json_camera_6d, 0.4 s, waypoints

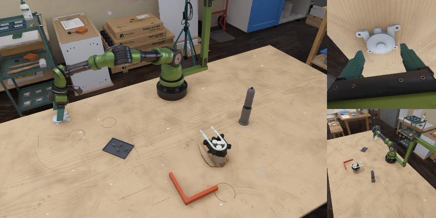R -516 19 1159, -28 82 50, 49 57 -66, 81. Camera 783, -4 -76 -65
{"arm": {"position": [-0.516, 0.019, 1.159], "rotation": [0.826, -0.058, 0.561, 0.490, 0.566, -0.663], "gripper": 0.081}}

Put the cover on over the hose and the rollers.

{"arm": {"position": [-0.517, 0.036, 1.174], "rotation": [0.824, -0.038, 0.565, 0.489, 0.551, -0.676], "gripper": 0.081}}
